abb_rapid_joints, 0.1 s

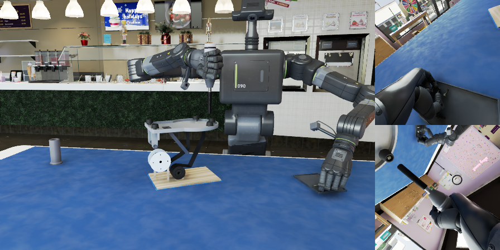R joints 91 54 -77 109 48 -25 -51, 622 -140 370, 100 1 -9, -2 99 -13, 0, tips 36 63 103, 20 35 71, 6 34 71, -9 30 66, -21 28 66. L joints 61 47 -72 82 74 -42 10, 568 213 0, -7 -17 -98, -91 41 0, 2, tips 17 -34 106, 18 -60 107, 7 -43 74, -10 -41 66, -21 -39 60. Torso joints 254. Base. Camera 1491 -43 381, -97 -17 -20, -18 98 -1
T_ROB_R: MoveAbsJ [90.6,53.6,-77.2,108.6,47.6,-25.1,-50.5], vmax, fine, tool0;
T_ROB_R: g_MoveTo 0.0;
T_ROB_R: Set_thumb [35.8,63.2,102.7];
T_ROB_R: Set_index [19.7,35.4,71.3];
T_ROB_R: Set_middle [5.6,33.9,71.0];
T_ROB_R: Set_ring [-8.9,29.5,66.4];
T_ROB_R: Set_little [-21.1,28.2,66.1];
T_ROB_L: MoveAbsJ [61.2,47.0,-71.7,82.1,73.8,-42.2,10.0], vmax, fine, tool0;
T_ROB_L: g_MoveTo 2.3;
T_ROB_L: Set_thumb [17.3,-34.0,106.2];
T_ROB_L: Set_index [18.4,-59.6,107.2];
T_ROB_L: Set_middle [6.6,-43.1,74.0];
T_ROB_L: Set_ring [-9.8,-40.7,65.9];
T_ROB_L: Set_little [-21.3,-38.7,59.8];
Set_torso [253.8];
Set_base [0.0,0.0,0.0];

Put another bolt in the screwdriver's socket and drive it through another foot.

T_ROB_R: MoveAbsJ [90.9,53.5,-77.3,108.6,48.2,-25.4,-50.6], vmax, fine, tool0;
T_ROB_R: Set_thumb [34.4,65.4,101.7];
T_ROB_R: Set_index [20.9,44.6,53.6];
T_ROB_R: Set_middle [5.5,42.9,56.0];
T_ROB_R: Set_ring [-10.6,43.6,54.5];
T_ROB_R: Set_little [-22.1,40.2,45.6];
T_ROB_L: MoveAbsJ [61.1,47.0,-71.7,82.0,73.8,-42.2,10.0], vmax, fine, tool0;
T_ROB_L: g_MoveTo 0.0;
T_ROB_L: Set_thumb [17.2,-38.0,106.2];
T_ROB_L: Set_index [18.4,-55.6,108.2];
T_ROB_L: Set_middle [6.6,-43.2,74.1];
T_ROB_L: Set_ring [-9.8,-40.9,66.0];
T_ROB_L: Set_little [-21.1,-38.7,59.8];
